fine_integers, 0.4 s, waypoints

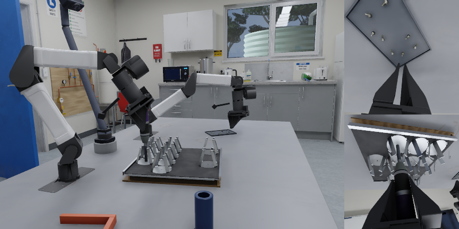R 267 -158 155, 48 26 -84, -48 88 0, 33. L 502 458 39, 8 -2 -100, 23 97 0, 10. Camera 672 -941 344, -34 93 -16, 94 34 -3
26750,-15775,15515,-6361,24929,1896,3291,50204,45839,3879,3558,30400,-216,1016

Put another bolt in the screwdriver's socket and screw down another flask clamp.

26732,-15808,15780,-6333,24914,1920,2291,49172,45864,2486,3601,30619,-372,1016
